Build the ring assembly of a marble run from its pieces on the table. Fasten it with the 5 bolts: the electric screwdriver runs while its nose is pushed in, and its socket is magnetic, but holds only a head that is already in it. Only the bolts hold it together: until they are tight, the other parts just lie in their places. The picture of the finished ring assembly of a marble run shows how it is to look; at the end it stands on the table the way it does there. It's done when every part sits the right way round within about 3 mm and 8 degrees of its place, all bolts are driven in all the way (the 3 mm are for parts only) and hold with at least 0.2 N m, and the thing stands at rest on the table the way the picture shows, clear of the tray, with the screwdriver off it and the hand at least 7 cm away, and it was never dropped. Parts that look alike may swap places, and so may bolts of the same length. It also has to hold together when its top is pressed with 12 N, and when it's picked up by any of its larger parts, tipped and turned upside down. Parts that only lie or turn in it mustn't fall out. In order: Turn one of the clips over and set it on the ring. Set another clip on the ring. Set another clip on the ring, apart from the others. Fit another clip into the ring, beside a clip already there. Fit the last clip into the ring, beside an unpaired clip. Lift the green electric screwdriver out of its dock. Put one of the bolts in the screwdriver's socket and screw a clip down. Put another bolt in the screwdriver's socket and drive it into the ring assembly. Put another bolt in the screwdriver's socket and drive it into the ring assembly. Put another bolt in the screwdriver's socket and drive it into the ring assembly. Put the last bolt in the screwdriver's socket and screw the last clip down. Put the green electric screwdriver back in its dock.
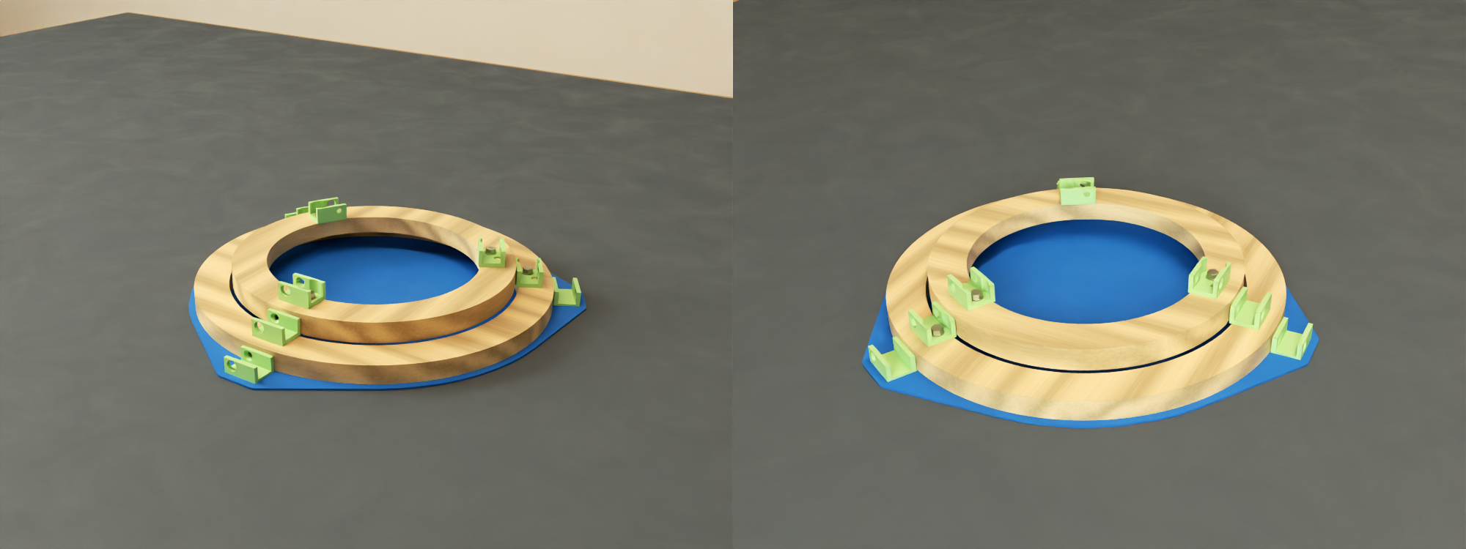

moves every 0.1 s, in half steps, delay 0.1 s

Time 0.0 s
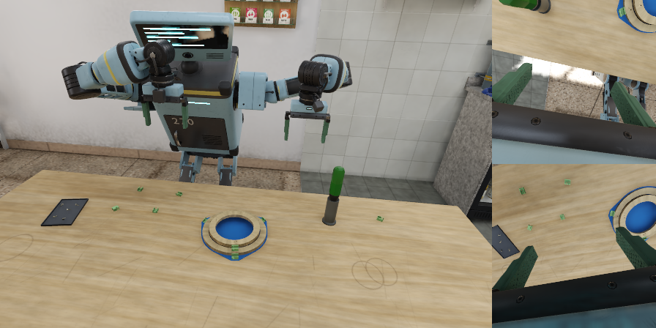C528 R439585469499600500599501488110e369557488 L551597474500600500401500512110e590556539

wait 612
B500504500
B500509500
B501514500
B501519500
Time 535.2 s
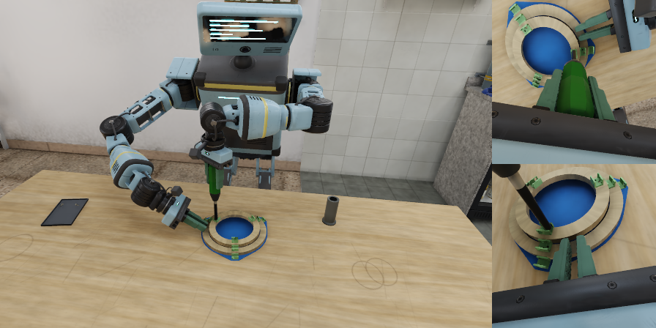C528 R471657434584554490488500401010e384604501 L479621441500600501427499569034e553570460

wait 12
L500504500
L502506499
L502510499
L502512499
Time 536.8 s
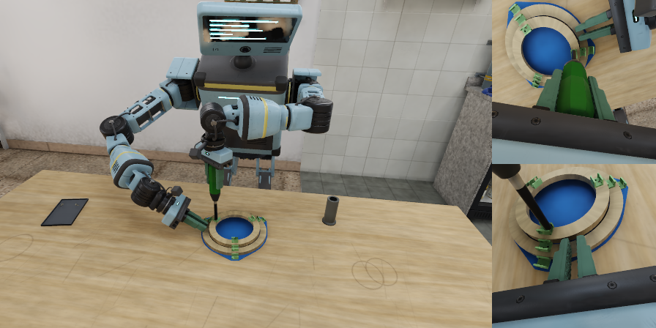C528 R471657434584554490488500401010e384604501 L479622441500600501427499569034e553570460

hold
hold
L502508499
hold
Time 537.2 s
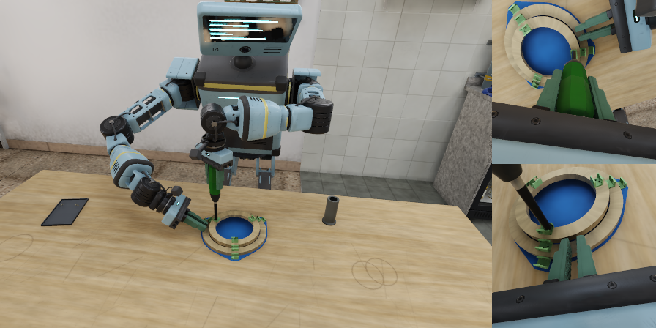C528 R471657434584554490488500401010e384604501 L479622441500600501427499569034e553570460

L501510497
hold
hold
R501504502501500502500 L500508500
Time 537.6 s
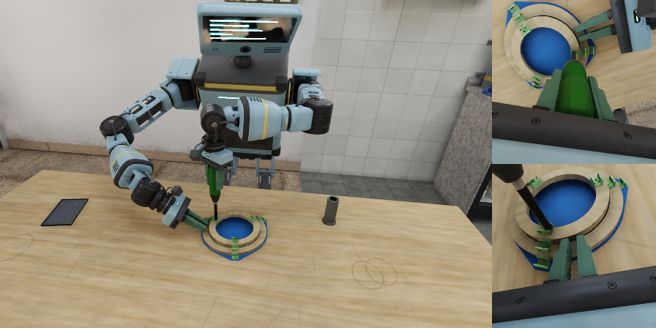C528 R471657434584554490488500401010e384604501 L479622441500600501427499569034e553570460

hold
hold
L502508499
hold
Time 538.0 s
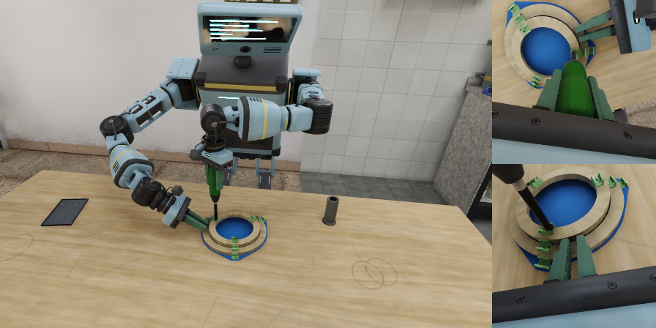C528 R471657434583554490488500401010e384604501 L479623441500600501427499569034e553570460

hold
hold
L500510500
hold
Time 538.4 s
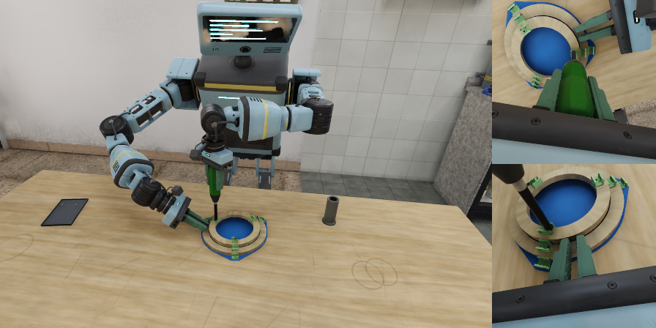C528 R471657434583554490488500401010e384604501 L479623441500600501427499569034e553570460

hold
L502508499
hold
hold
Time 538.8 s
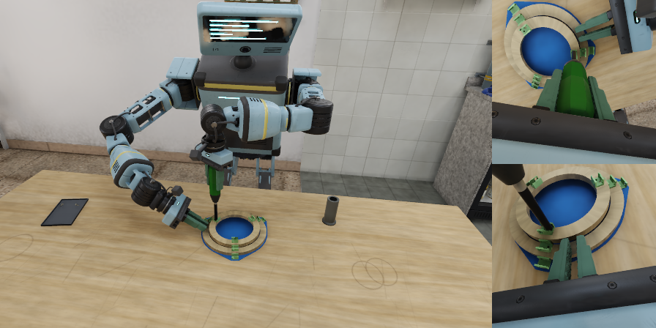C528 R471657434583554490488500401010e384604501 L479623441500600501427499569034e553571460

hold
L501510497
hold
hold
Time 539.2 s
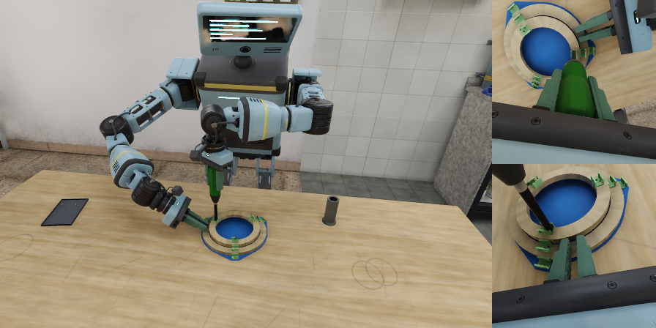C528 R471657434583554490488500401010e384604501 L479623441500600501427499569034e553571460

L500508500
hold
hold
hold
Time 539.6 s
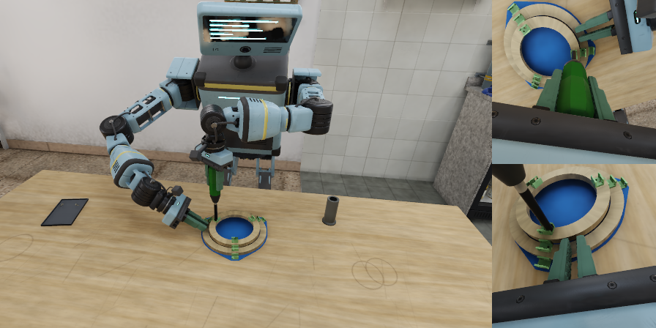C528 R471657434583554490488500401010e384604501 L479623441500600501427499569034e553571460

L502510499
hold
hold
hold
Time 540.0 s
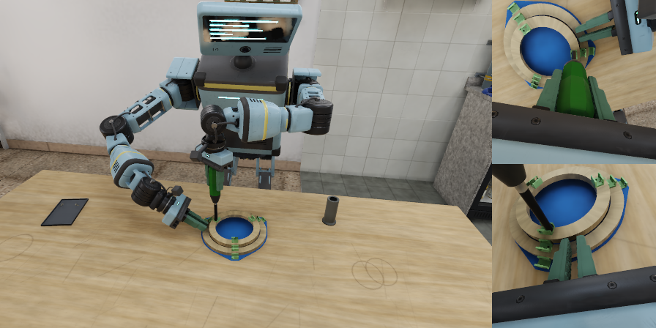C528 R471657434583554490488500401010e384604501 L479623441500600501427499568034e553571460

hold
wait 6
L502504499
L502498499
L502490499
